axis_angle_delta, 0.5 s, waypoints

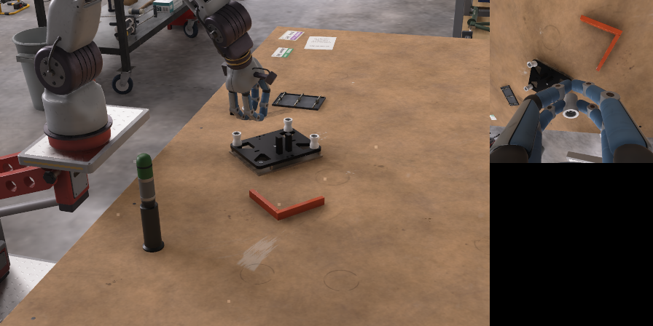R 769 10 216, 11 32 -94, -28 -90 -34, 0, tips 18 -5 146, 18 6 146, -18 14 146, -18 -16 146. Base. Camera 1272 -1524 928, -29 84 -46, 95 31 -4

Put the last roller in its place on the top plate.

position: -0.3 8.4 -7.4; rotation: -0.35 0.86 -0.37 19.5; thumb: 0.0 0.9 -0.5; index: 0.0 -1.3 -0.6; middle: 0.0 -1.5 -0.6; ring: 0.0 1.5 -0.6
base: 0.0 0.0 0.0
